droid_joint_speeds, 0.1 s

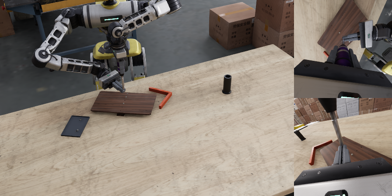R joints 73 31 -124 124 -36 -63 -70, 399 21 83, 74 63 -23, 64 -77 0, 2. L joints 118 17 -110 98 116 -77 -5, 408 28 210, -1 0 -100, -98 -22 1, 33. Torso joints 351. Base. Camera 1942 86 1139, -81 3 -59, 9 99 -7

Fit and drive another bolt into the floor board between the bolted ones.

[0.00, 0.00, 0.00, -0.01, 0.00, 0.00, 0.00, 1.00, -0.07, 0.02, 0.07, 0.00, -0.05, -0.07, -0.41, 0.86, 0.000, 0.000, 0.000, 0.00]
